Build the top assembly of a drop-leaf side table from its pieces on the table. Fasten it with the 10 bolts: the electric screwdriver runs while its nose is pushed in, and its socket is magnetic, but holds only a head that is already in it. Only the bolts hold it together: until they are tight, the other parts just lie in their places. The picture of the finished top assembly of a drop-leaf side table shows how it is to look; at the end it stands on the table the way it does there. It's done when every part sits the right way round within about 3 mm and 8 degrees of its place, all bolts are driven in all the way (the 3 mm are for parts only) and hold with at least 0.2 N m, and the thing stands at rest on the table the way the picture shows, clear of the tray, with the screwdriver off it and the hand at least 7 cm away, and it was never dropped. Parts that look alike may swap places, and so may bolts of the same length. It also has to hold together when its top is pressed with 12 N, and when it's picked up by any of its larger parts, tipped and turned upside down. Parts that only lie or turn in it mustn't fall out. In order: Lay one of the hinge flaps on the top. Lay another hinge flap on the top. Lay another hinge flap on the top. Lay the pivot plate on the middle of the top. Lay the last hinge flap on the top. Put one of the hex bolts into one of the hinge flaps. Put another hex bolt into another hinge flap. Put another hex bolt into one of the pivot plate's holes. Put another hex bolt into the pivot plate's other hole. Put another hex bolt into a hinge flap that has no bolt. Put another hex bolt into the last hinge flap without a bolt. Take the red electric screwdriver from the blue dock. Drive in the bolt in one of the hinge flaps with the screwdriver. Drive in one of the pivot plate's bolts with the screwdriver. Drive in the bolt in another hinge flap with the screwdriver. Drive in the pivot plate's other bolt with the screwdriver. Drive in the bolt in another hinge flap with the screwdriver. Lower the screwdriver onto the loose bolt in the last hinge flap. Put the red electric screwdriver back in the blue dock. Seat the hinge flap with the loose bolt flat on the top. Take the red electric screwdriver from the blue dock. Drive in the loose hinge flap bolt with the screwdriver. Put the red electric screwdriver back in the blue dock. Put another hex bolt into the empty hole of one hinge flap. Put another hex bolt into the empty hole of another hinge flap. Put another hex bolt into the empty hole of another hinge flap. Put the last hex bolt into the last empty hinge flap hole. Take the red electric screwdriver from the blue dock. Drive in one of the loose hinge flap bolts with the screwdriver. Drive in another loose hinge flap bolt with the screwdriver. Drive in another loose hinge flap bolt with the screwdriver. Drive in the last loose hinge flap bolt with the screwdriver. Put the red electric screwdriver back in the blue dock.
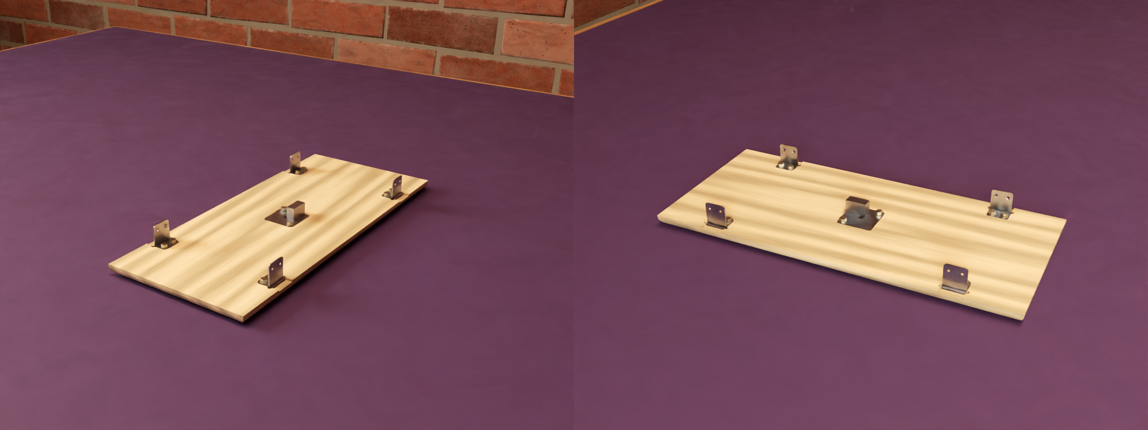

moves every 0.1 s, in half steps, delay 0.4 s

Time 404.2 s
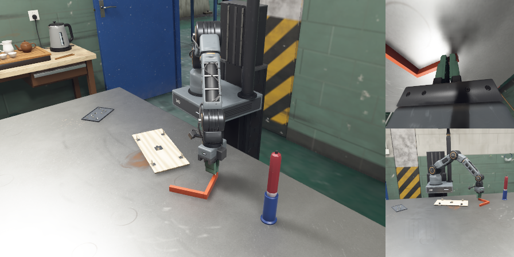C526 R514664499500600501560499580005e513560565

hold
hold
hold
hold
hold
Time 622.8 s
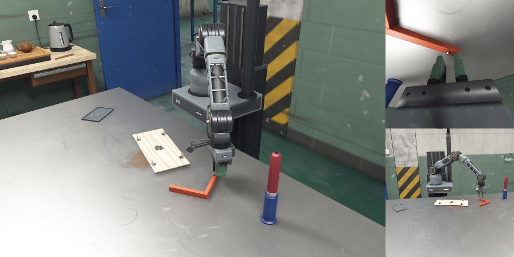C526 R521664496500600501478499598020e516562564

hold
R500498500500500500496
hold
R500500500500500500497
hold
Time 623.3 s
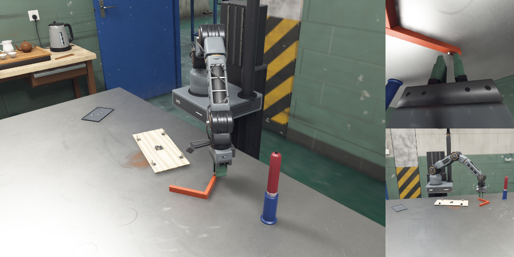C526 R521664496500600501478499598016e516563564

R500500500500500500497
hold
hold
hold
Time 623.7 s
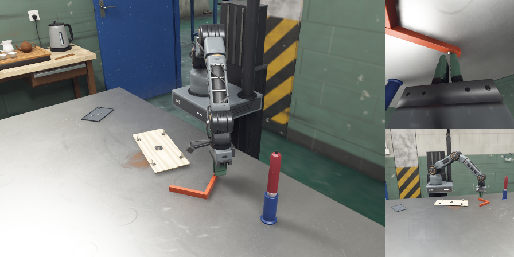C526 R521664496500600501478499598008e516563564

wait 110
R500496500
R499488502
R497480501499494502500
R495478504498474503500
R493480508499454506500
